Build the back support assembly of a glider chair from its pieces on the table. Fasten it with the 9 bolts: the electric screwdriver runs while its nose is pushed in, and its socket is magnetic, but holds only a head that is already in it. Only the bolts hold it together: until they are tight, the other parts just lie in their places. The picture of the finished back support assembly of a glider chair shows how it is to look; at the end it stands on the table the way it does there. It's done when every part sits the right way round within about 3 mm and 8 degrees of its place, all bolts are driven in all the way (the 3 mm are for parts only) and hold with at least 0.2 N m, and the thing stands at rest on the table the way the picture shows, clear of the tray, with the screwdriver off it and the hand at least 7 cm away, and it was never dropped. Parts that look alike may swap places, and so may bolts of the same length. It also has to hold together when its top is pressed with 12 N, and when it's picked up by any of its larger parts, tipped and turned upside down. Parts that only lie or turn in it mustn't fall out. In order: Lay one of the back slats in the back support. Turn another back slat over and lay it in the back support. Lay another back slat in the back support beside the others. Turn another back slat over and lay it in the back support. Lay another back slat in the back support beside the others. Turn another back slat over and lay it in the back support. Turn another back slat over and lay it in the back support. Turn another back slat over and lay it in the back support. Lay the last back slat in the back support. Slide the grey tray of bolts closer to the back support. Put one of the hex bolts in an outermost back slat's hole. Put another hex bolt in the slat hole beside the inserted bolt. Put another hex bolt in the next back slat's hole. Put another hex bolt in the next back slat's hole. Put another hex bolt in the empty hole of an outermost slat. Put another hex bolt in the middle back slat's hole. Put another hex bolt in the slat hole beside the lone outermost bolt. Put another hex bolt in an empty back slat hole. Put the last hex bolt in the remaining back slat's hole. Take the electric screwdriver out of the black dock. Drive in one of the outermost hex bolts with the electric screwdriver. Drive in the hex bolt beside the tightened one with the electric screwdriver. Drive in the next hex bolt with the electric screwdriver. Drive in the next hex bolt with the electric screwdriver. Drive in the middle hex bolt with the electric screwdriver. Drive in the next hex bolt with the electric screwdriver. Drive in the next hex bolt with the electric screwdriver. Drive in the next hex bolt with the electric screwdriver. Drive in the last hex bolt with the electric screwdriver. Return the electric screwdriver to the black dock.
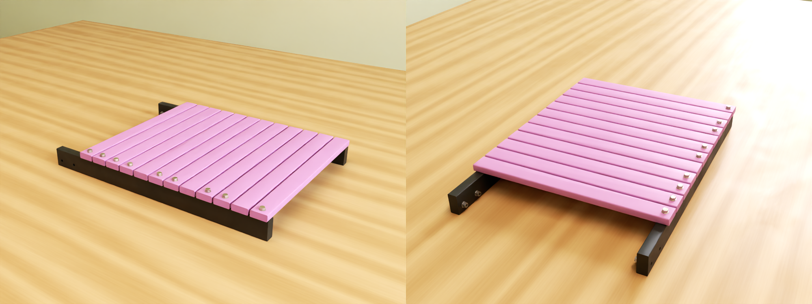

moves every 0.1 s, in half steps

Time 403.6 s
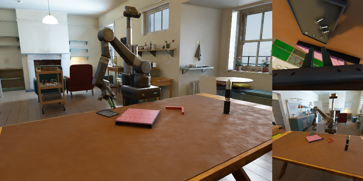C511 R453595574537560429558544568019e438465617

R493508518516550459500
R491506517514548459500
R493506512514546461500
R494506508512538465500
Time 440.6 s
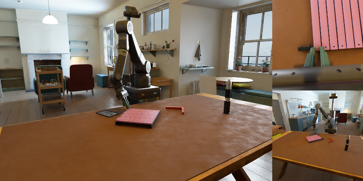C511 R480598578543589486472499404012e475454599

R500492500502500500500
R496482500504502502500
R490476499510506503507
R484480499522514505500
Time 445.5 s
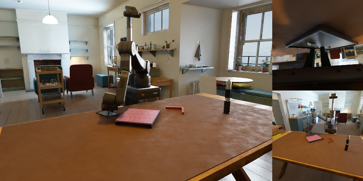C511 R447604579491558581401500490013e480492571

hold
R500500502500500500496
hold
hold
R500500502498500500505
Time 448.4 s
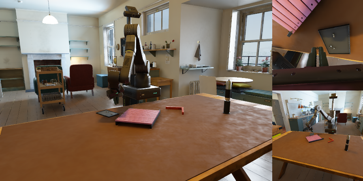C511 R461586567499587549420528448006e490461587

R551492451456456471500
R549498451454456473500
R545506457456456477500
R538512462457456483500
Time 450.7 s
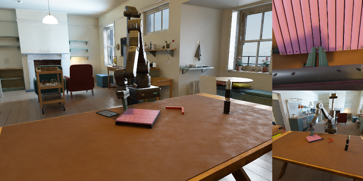C511 R476592550511599496472499404006e494454593

R492510506492498502500
R492508504494498502500
hold
R500500502498500500500
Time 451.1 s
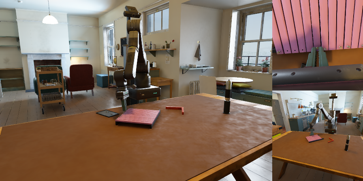C511 R475594551510599492473495404006e493454593

hold
hold
R500498502
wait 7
R500500502
R496502502
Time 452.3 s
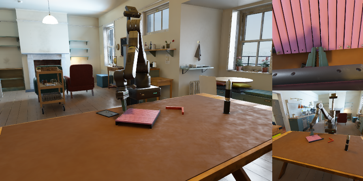C511 R475594551510599492473495404006e493454593

R494502502
R494502502
R496502504
R498504502
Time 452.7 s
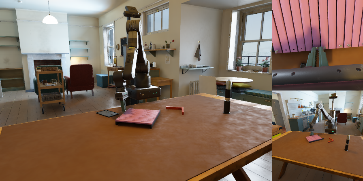C511 R473595551510599492473495404006e492455592

R500504502
R502502502
R504502504
hold
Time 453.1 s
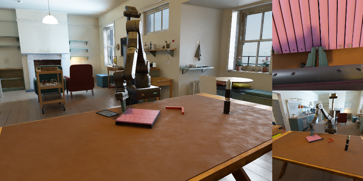C511 R474596551510599492473495404006e492455592

R502502502
R502500500498500496500
R502500502495500490500
R500500502495500482500
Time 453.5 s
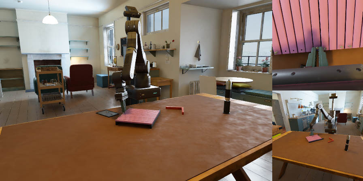C511 R474596551515598490473494404006e491455592

R498502504495500478500
R498502502493500478500
R498500502493500478500
R498500500493498478500
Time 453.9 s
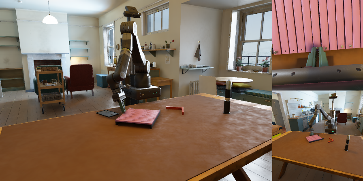C511 R473597551531594486472495404006e483457592

R498500502493500478500
R498500502495500482500
R498500502497500486500
R500500504
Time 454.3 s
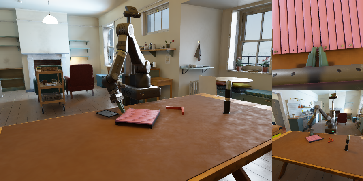C511 R473597551542589483471495404006e476460592

hold
hold
hold
hold
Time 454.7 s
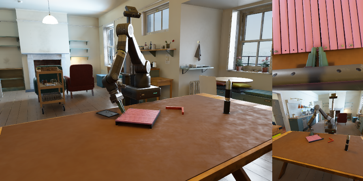C511 R473597551542589483471495404006e476460592

hold
hold
hold
hold
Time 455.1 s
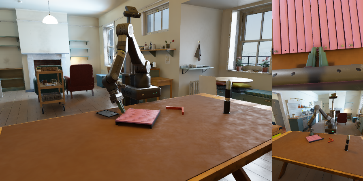C511 R473597551542589483471495404006e476460592

hold
R500500500
hold
hold
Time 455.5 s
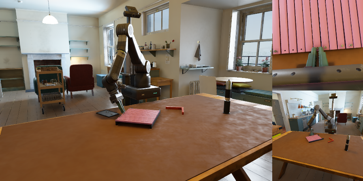C511 R473597551542589483471495404006e476460592

R502498502
hold
hold
hold
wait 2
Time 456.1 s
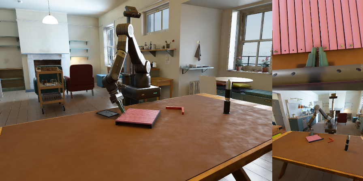C511 R473597551542589483471495404006e476460592

hold
R500498502498500500514
R500498502498500500506
R500498502500500500500
hold
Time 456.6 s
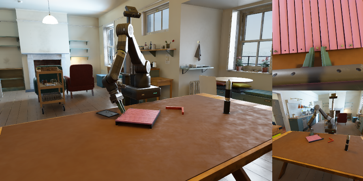C511 R473597551542589482471495404020e476460592

hold
hold
hold
hold
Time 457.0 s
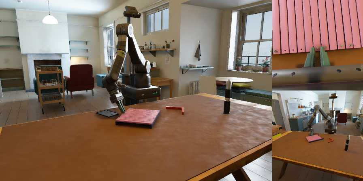C511 R473597551542589483472495404012e476460592

hold
hold
hold
hold
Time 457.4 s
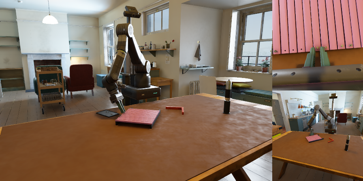C511 R473597551542589483472495404012e476460592

hold
hold
hold
hold
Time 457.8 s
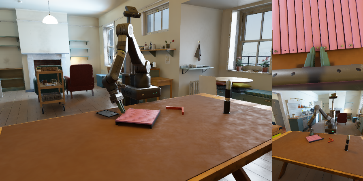C511 R473597551542589483472495404012e476460592

hold
hold
hold
hold
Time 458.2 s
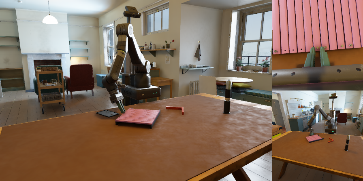C511 R473597551542589483472495404012e476460592

hold
hold
hold
hold
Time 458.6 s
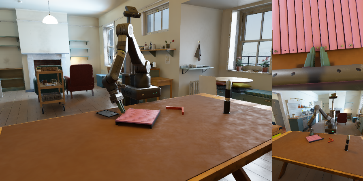C511 R473597551542589483472495404012e476460592

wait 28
R500492502
R498480502502500502507
R492476506511504511500
R485482513523510523500
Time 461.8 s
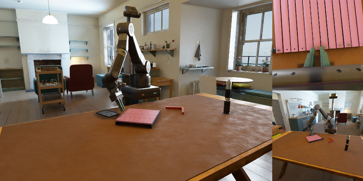C511 R472594552539591485470497404012e478458594

R477490517532516532500
R467496520536520540500
R463502520537522546500
R461506520537522550500
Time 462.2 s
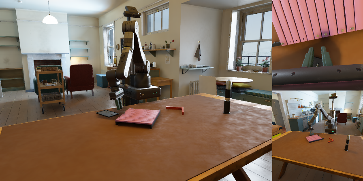C511 R465593555512599506457511411019e487456592

R461508522535522554500
R461508522533522556500
R465508522531520554500
R471510520529520552500
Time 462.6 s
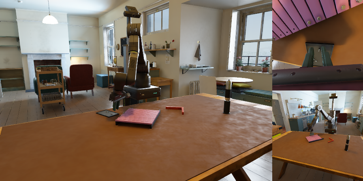C511 R457595559478593531438511422019e494463585

R477508515523516549500
R485506513519512541500
R491502511514508529500
R494502506507506520500
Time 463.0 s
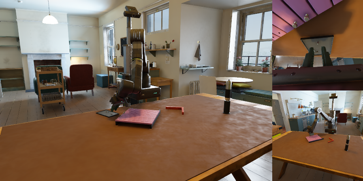C511 R454597562457577546429502430019e498472577

R498500504503504512500
R500500504
hold
hold
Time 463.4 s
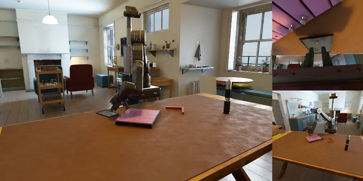C511 R453597562454574548428500431019e499474576

hold
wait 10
R498502504500498500494
R495510510
R491516515
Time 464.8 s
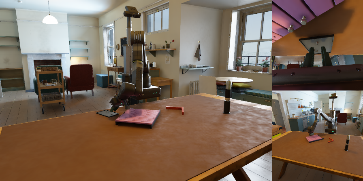C511 R453598563453574548428500430013e499475576

R489518515500498500500
R489516511
R491516511500498500500
R493514508
